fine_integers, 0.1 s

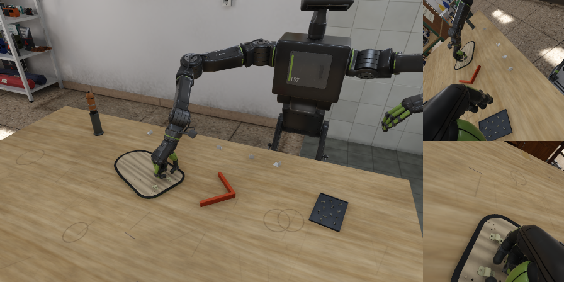R 603 -401 23, 0 15 -99, 89 -45 -7, 9, tips 18 30 106, 18 64 108, 7 44 74, -10 40 66, -21 39 59. L 402 333 282, 0 0 -100, -1 100 0, 96, tips 15 12 123, 21 -106 124, 4 -106 125, -13 -107 122, -28 -104 102. Base. Camera 1340 74 728, -78 -32 -54, -38 93 0
60294,-40148,2348,-25677,-15809,-1150,909,1770,2996,10633,1768,6408,10791,654,4401,7386,-971,4045,6608,-2081,3865,5922,40191,33306,28157,81,-31384,18,9600,1505,1203,12307,2109,-10570,12422,398,-10624,12529,-1253,-10688,12155,-2814,-10440,10220,0,0,0

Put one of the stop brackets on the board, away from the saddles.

60326,-40274,4335,-25678,-15819,-1161,885,1774,2987,10634,1770,6402,10795,652,4402,7397,-973,4056,6553,-2071,3860,5921,40175,33327,28161,81,-31386,32,9600,1500,1197,12309,2112,-10565,12424,398,-10619,12530,-1256,-10691,12154,-2815,-10436,10223,-1,4,2
